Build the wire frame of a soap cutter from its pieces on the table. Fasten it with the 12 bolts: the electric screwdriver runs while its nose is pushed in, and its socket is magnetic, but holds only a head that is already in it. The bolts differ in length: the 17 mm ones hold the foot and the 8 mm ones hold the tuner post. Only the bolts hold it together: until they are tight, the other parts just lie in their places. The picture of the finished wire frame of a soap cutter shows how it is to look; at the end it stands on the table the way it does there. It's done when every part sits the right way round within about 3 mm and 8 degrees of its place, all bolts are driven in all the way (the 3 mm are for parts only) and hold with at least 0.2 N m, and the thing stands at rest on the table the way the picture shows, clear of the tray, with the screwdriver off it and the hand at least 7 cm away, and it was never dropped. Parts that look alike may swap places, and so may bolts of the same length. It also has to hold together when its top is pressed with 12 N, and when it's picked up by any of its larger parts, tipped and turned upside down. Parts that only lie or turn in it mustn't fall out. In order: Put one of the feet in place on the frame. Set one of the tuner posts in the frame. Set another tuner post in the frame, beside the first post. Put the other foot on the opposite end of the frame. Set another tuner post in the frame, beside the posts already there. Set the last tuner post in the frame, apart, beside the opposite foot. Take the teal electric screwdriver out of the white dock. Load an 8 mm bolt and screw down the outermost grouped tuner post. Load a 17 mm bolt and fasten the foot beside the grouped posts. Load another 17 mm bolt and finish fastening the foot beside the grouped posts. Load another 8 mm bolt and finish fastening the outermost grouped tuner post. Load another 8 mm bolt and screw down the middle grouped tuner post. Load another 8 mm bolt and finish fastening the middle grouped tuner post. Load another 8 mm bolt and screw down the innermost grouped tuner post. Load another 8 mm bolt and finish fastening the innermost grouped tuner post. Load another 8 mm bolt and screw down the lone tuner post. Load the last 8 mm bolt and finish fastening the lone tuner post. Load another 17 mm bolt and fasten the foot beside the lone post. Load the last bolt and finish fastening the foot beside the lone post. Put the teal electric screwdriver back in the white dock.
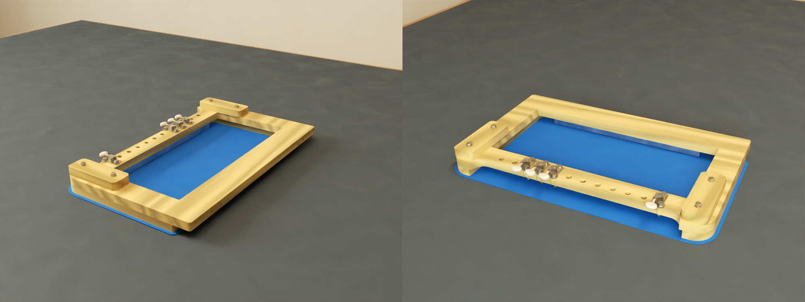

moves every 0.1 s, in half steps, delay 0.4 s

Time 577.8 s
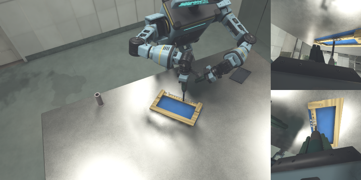C549 R547761473501600499460500408036e479702509 L570780499418558502498500400002e665750556

hold
hold
hold
hold
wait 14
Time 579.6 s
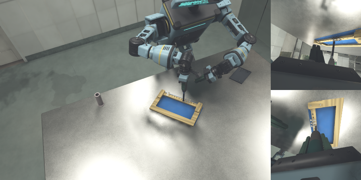C549 R547761473501600499460500408036e479702509 L570780499418558502498500400002e665750556

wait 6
R500500500
R500502500
R500506500
R500510500
R500512500
hold
hold
R500508500
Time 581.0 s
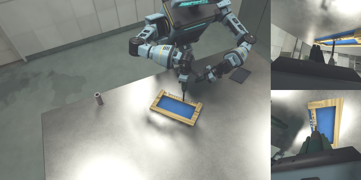C549 R547761473501600499460500408036e479702509 L570780499418558502498500400002e665750556

hold
hold
hold
hold
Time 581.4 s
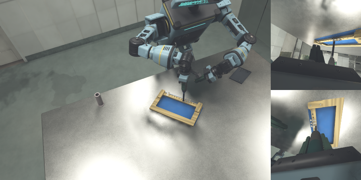C549 R547761473501600499460499408036e479703509 L570780499418558501498500400002e665750556

hold
R500508500
hold
hold
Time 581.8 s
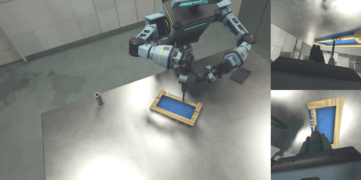C549 R547761473501600499460499408036e479703509 L570780499418558502498500400002e665750556

hold
R500508500
hold
hold
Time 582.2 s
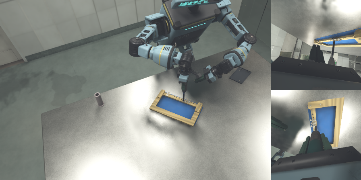C549 R547762473501600499460499408036e479703509 L570780499418558502498500400002e665750556

hold
R500508500
hold
hold
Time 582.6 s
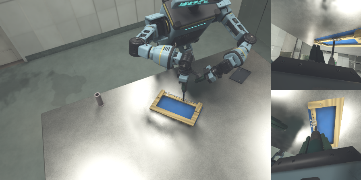C549 R547762473501600499460499408036e479703509 L570780499418558501498500400002e665750556

hold
R500508500
hold
hold
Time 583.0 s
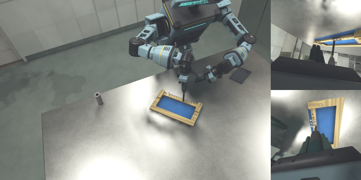C549 R547762473501600499460499408036e479703509 L570780499418558501498500400002e665750556

hold
hold
hold
hold
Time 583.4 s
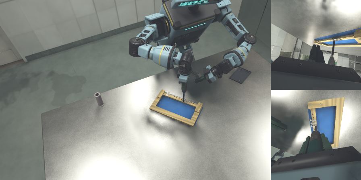C549 R547762473501600499461499408036e479703509 L570780499418558501498500400002e665750556

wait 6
R500504500500496500500
R500500500500494500500
R500494500500494498500
R498492500500494498500
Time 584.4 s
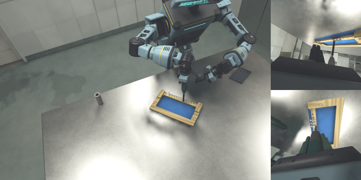C549 R547762473501600499460499408036e479703509 L570780499418558501498500400002e665750556

R500488500
R500486500
hold
R500496500
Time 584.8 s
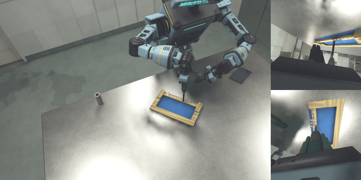C549 R547761473501600499464499407036e478703509 L570780499418558502498500400002e665750556

hold
hold
hold
hold
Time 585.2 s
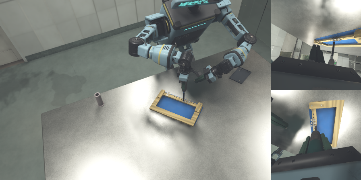C549 R547760473501600499465499406036e478703509 L570780499418558502498500400002e665750556

R500494500
R500488502500498500500
R505476507500488500500
R510466519498476502500
R520456532494458503500e507476505
R528448543490442503500
R535446554488426504500
R542444561489412505500e518470502
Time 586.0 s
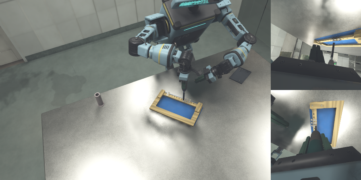C549 R548757474501600499471499404036e478701510 L570780499418558502498500400002e665750556

R547446565489408509500
R549450564489412509500e532466500
R544464563491428509500
R540472557493446507500
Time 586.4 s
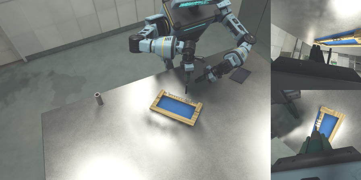C549 R553748482500600493509493401036e480697511 L570779499418558502498500400002e665751556

R533488552497466504500
R530498545498484502500
R522504531
R512502519e512490502
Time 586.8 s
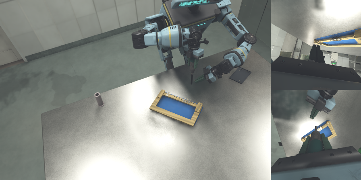C549 R563738496500599485566489426036e486690510 L570780499418558502498500400002e665750557

R505502509
R503500508
R503500506
R502498504
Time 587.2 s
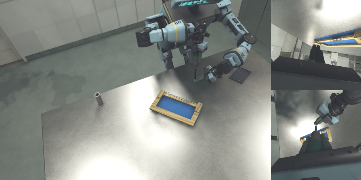C549 R569737505500599483578489438036e492688510 L570780499418558502498500400002e665750557

hold
hold
hold
hold
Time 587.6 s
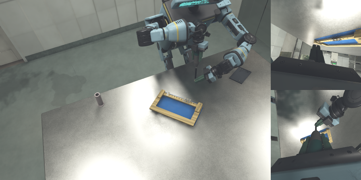C549 R570737507500599483578489438036e493687510 L570780499418558502498500400002e665750556

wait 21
R498502498
R496506497
R493508495
R493508495
R496506497
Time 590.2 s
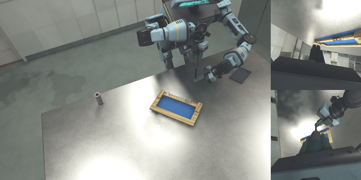C549 R570737507500599483578489438036e493687510 L570780499418558502498500400002e665750556

R498504498
R500504498
hold
R502500498 L500498500
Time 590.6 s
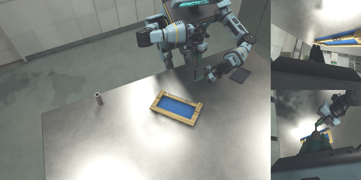C549 R569740506500599483578489438036e492689510 L570780499418558502498500400002e665750556

R501500494504502499500 L500498500
R500498486510508499500
R499498478516514498500
R499498474520518497500
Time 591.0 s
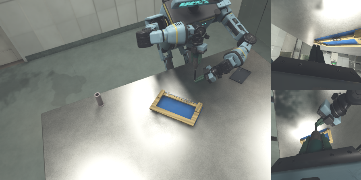C549 R569740505500599483578489438036e492689509 L570780499418558502498500400002e665750556

R499500478518524498500
R500500486512534498500e502500500
R501500494506542499500
R500498498502548500500
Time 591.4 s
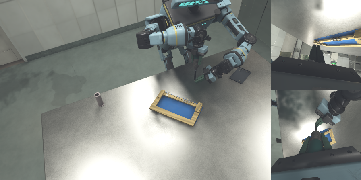C549 R569740502500600493573495432036e492691509 L570780499419558501498500400002e665750556

R500500500500550500500
R500500500500552500500e497488506
R500500502500554500500
R500498502500554500500
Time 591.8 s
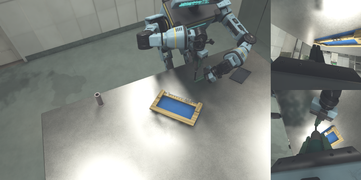C549 R569740499500600500548500412036e492691508 L570780499419558502498500400001e665750556

R500498502500554500500
R500500500500552500500e497486506
R498500500500550500500
R498500500500550500500
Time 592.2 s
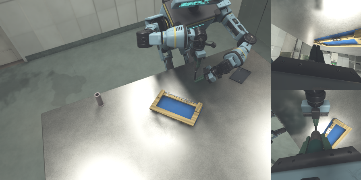C549 R569740499501600500510500400036e492689509 L570780499419558502498500400001e665751556

R500500500500546500500
R500500500500532500500e501508496
R500498500498514500500
R500500500500500500500
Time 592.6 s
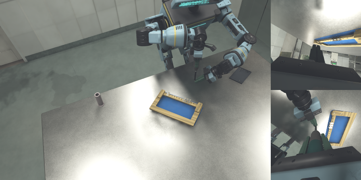C549 R569740499501600499476500403036e492687510 L570780499418558502498500400002e665750556

R500498500500494500500
hold
R500496500
hold
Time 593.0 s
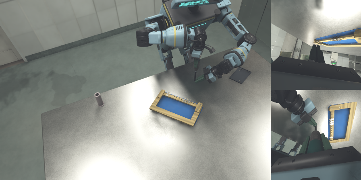C549 R569740499501600499459500409036e492688510 L570779499418558501498500400002e665750556

R500496500
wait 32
L500502500500500500515
L500502500500500500507
hold
hold
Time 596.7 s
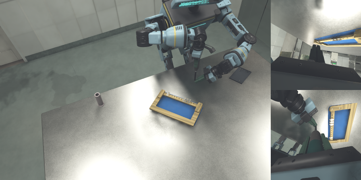C549 R569740499501600499461500408036e492688510 L570779499418558501498500400002e665750556

R500496502 L500498500
R500492502 L506494501
R498488498 L516488502
R491490491 L529482502498502498500
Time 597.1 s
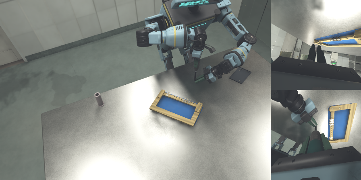C549 R569740499501600499461500408036e492688510 L570780499418558502498500400008e665751557

R481494480 L539478503494506499500
R467510462 L548480510481516496500
R453526448 L559488517469528494500e539486519
R441544435 L559498523457540491500
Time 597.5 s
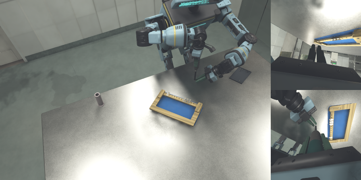C549 R569739499501600499461500408036e492688510 L572778499418558501498500400008e667750557

R438552429 L560506527446552489500
R444552439 L561512533440562488500
R458546453 L565516534438566490500
R474538471 L563518534440568492500
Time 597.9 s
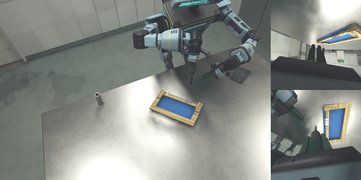C549 R560742490501600499461500408036e486691510 L584775502421561503483483403008e673748560

R488530485e494508501 L561516533442568491500e529496524
R495518495 L561516533443570493500
R500506500 L565516532445574493500
R500502502 L565514532449574494500
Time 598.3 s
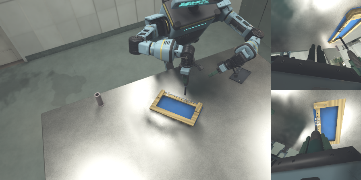C549 R550754478501600500461500408036e479700510 L597777508429570508443448436008e680748565

R500500500 L562512530451574496500
L565514532453578496500e526492527
L567516534453582496500
L565514536455584498500
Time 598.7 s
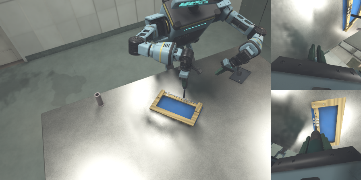C549 R549757477501600499461500408036e478701510 L610781515438577512422438499008e687748571

L565516538458584499500
L565512534460584501500
L563514532466582500500e522492527
L563514532468584502500
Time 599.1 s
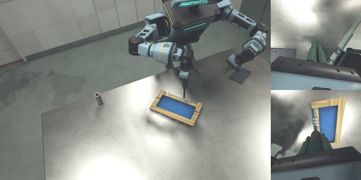C549 R549758477501600499461500408036e478701510 L624784522448584517439450561008e692747577

L565512534468588502500
L563510534470588504500
L559510533476584505500
L554518529480576505500e515490526
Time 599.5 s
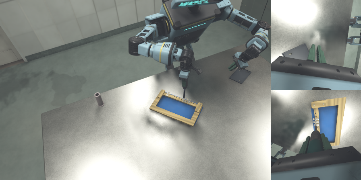C549 R549758477501600499461500408036e478701510 L640787530461590522497476597008e699746586

L547524524482568504500
L535530518488550502500
L522532511494530501500
L511526505498514500500
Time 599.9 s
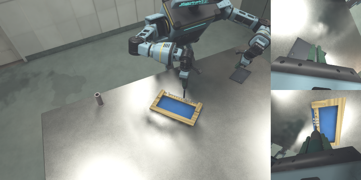C549 R549758477501600499461500408036e478701510 L651789537471592525550493586008e702746591

L504520499
hold
hold
L500500500
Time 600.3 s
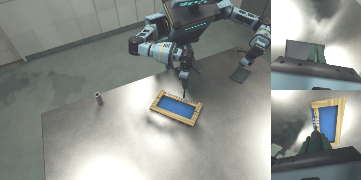C549 R549758477501600499461500408036e478701510 L658796540477594526575500567008e703746595

hold
hold
hold
hold
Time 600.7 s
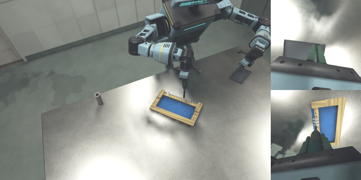C549 R549758477501600499461500408036e478701510 L658798540478594526575500566008e703747595

hold
hold
hold
hold
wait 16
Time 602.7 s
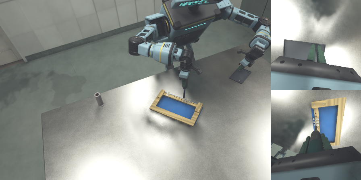C549 R549758477501600499461500408036e478701510 L658798540478594526575500566008e703747595

hold
hold
hold
hold
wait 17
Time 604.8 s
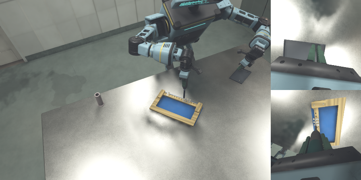C549 R549758477501600499461500408036e478701510 L658798540478594526575500566008e703747595

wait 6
L500502500
R500500500 L500504500
R502502500 L500508502498502500500
R502502500 L498510502498504500500
R500502500 L498512500500506500500
R500504502 L500512498500506500500
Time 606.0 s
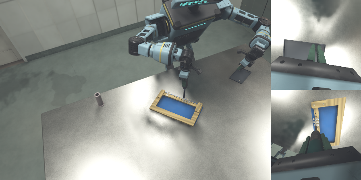C549 R549758477501600499461500408036e478701510 L658798540478594526575500566008e703747595

R498504502 L500510500500504500500
R498504500 L500506502
hold
R500500500
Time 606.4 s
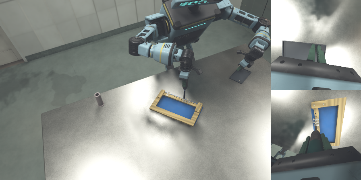C549 R549759477501600499461500408036e478702510 L658800540478594526577500563008e703748595

L500502500
R500500500 L500502500500500500492
hold
hold
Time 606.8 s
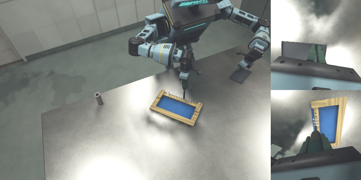C549 R549760477501600499461500408036e478702510 L658801540479594526578500563008e703748595

hold
hold
hold
hold
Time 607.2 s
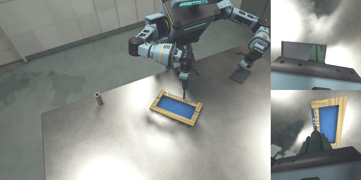C549 R549760477501600499461500408036e478702510 L658801540479594526578500563002e703748595

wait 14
R500502500 L500496500
R502506500 L500488500
R502508500 L500472500500498500500
R502510500 L494462497502492500500
R500510500 L481458490506476497500
R500510500 L467462482510458497500
L455472476516436496500e490494473
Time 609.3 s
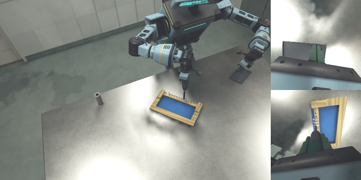C549 R549761477501600499461500408036e478702509 L658799540479594526578500563002e703748595

L446482471520420495500
L444488469524416495500
L442488469526416497500
R500508500 L439488467530414496500
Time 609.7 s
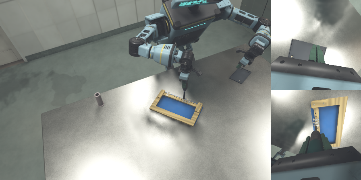C549 R549761477501600499461499408036e478703509 L653791537474593525561495579002e702746592

L437488468534412498500e480502472
L437490466536412497500
R500508500 L439492465538412499500
L437492468542412501500
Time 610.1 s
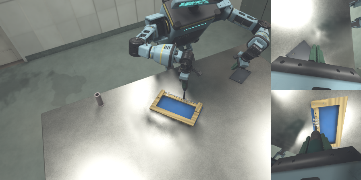C549 R549761477501600499461499408036e478703509 L641788531463590522504477597002e699747586

R498508500 L435490468544414500500
L433490468547418502500e478502473
R500508500 L435490468549418504500
R500508500 L437490466553420503500
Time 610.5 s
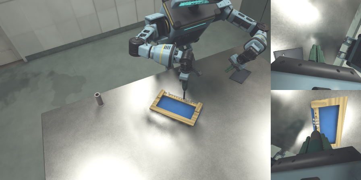C549 R549762477501600499461499408036e478703509 L627786524451585519446453570002e694748580

L437488466555422505500
L435488466557422507500
L437488468557424507500e475500477
R500508500 L441488467558430509500
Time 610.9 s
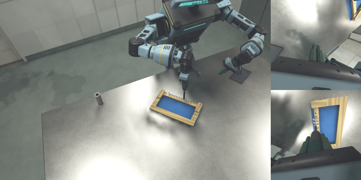C549 R549762477501600499461500408036e478703509 L613784517439578514422438507002e689749574

L444488469558434509500
L440490469562434510500
R500508500 L437490468564436512500e471500476
L434494472558446513500
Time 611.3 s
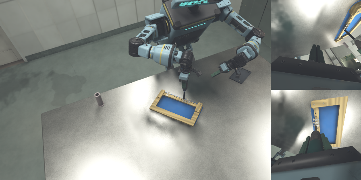C549 R549762477501600499461500408036e478703509 L600781510430570509439447441002e683750568

R500508500 L433496478546458510500
L434500486529472506500
L440504492516484502500
L455506498
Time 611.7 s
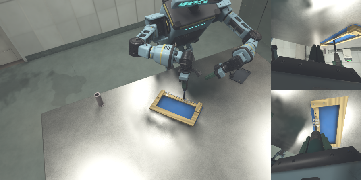C549 R549762477501600499461500408036e478703509 L586779503421562504480481404002e677750563

L474504499
R500508500 L490502499
hold
L500500500
